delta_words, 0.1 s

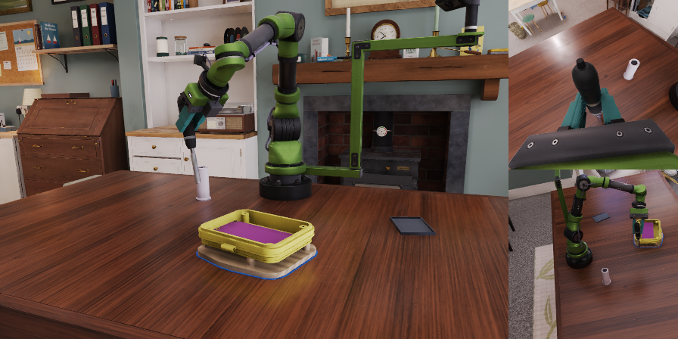R -166 87 1000, -53 68 51, 70 1 71, 30. Camera 343, 0 20 98, 100 2 0

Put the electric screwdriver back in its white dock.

R left 36 up 3 away 35 tipaway 1 cw 8 close 30
